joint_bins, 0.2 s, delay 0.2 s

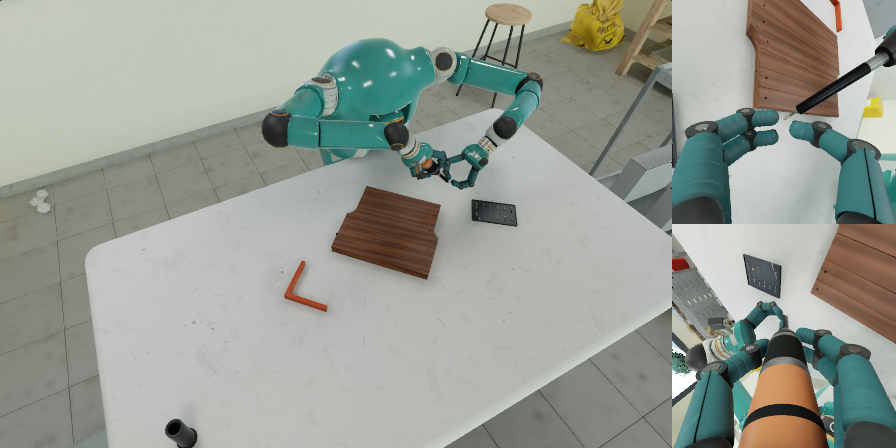R joints 127 75 -87 119 -55 45 -6, 444 -22 214, 0 66 -75, -39 -69 -61, 26, tips 0 -22 145, 12 21 146, -12 21 146. L joints 74 74 -45 122 -74 52 -73, 438 69 109, 1 -74 -67, -62 -53 58, 10, tips 0 14 129, 12 -13 131, -12 -13 131. Torso joints 375. Base. Camera 1151 -687 1065, -58 27 -77, 44 90 -1

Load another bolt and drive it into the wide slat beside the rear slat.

132 140 128 128 128 149 128 22 128 128 128 128 128 128 128 128 128 149 124 117 113 118 159 137 20 128 128 128 128 128 128 128 128 128 128 128 128 128
